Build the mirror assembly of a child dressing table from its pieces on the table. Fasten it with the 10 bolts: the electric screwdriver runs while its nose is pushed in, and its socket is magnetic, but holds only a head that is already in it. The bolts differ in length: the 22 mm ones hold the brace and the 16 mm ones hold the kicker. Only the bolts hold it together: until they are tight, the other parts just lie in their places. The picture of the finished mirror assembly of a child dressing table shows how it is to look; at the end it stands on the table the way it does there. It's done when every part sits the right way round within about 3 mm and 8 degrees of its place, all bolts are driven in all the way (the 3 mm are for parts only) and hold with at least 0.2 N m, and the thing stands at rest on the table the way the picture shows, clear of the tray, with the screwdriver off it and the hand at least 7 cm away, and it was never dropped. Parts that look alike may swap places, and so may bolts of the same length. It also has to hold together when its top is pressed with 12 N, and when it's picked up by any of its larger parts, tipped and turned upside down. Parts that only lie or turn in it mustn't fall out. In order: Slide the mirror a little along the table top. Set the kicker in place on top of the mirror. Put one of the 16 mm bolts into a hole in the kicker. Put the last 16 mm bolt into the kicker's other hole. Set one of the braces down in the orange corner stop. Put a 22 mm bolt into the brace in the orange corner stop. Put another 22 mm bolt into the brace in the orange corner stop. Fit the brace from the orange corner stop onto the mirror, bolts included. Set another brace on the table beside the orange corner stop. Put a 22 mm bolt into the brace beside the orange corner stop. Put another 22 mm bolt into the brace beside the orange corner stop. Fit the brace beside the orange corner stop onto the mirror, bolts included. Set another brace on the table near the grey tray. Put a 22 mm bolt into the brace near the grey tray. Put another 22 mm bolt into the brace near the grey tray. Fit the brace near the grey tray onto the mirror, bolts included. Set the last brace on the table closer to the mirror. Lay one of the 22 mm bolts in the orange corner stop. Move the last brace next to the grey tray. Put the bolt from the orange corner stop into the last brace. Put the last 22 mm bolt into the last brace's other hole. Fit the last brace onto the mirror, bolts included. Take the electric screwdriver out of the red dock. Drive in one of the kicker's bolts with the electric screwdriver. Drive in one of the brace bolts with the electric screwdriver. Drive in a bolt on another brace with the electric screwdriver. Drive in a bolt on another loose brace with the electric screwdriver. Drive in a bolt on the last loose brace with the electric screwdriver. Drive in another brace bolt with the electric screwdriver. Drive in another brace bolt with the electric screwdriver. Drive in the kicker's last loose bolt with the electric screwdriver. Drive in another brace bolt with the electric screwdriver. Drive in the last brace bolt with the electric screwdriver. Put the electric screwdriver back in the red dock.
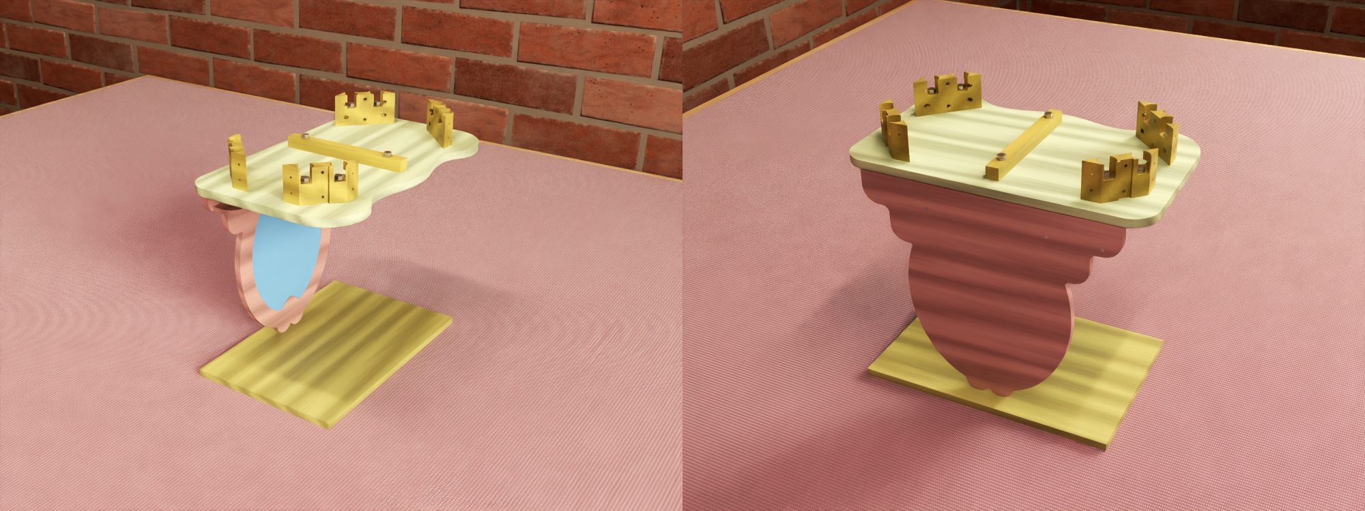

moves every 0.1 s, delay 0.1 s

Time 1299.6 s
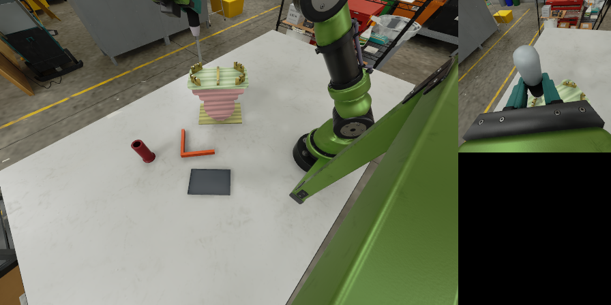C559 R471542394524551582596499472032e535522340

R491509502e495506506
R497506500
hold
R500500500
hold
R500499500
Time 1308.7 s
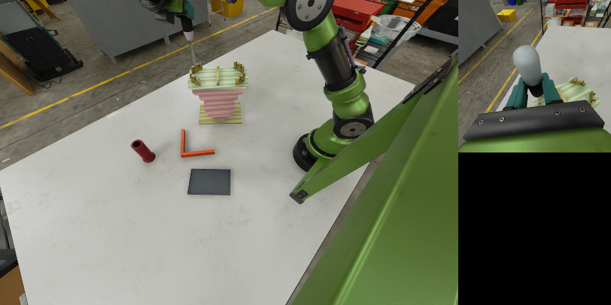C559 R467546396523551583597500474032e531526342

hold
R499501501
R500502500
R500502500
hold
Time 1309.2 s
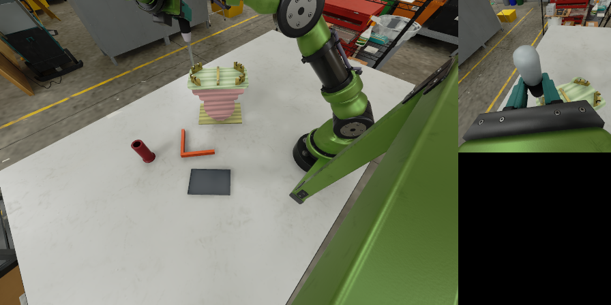C559 R465547397522551583597500474032e529529342

hold
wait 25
R501500499
hold
R500501500
R500502500
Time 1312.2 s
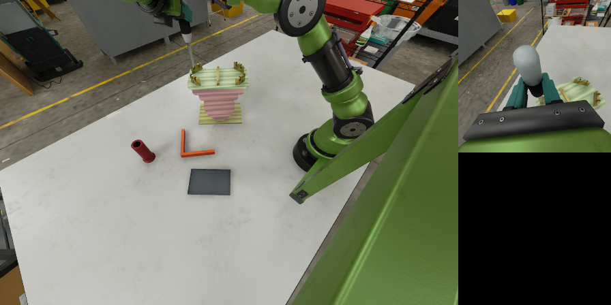C559 R465548397522551583597500474032e529528342

hold
hold
hold
R500500500
hold
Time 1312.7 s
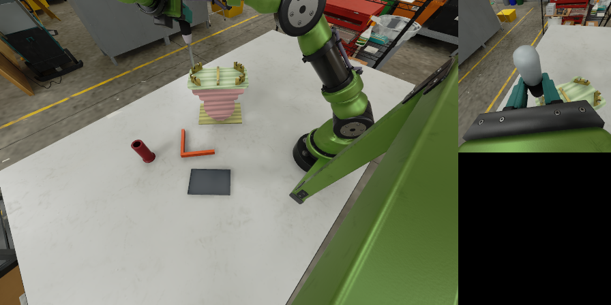C559 R465548397523551583597500474032e529528343

hold
hold
hold
hold
hold
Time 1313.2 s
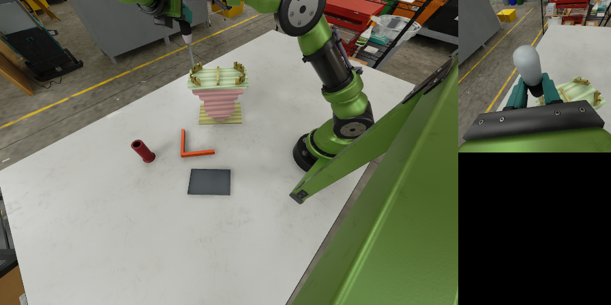C559 R465548397523551583597500474032e529528343

hold
hold
hold
hold
hold
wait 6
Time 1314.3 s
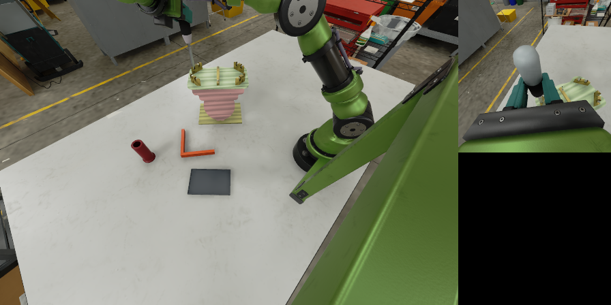C559 R465548397523551583597500474032e529528343

hold
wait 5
R500501500
R500502500
R500504500
R500506499
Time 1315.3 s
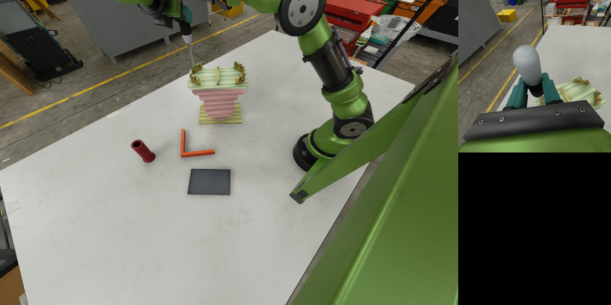C559 R465549397522550583597500474032e529528343

R500507499
R500507499
R500507500
R500505499
R500505499
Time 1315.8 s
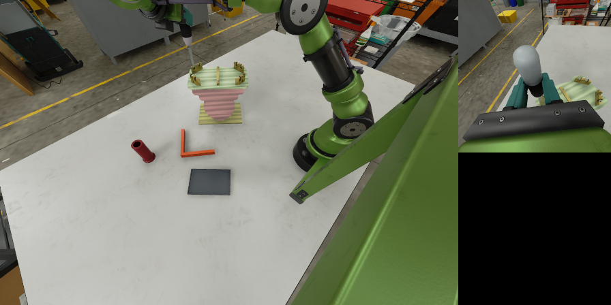C559 R465550397522550584597500474032e530528343

hold
hold
R500505500
hold
hold
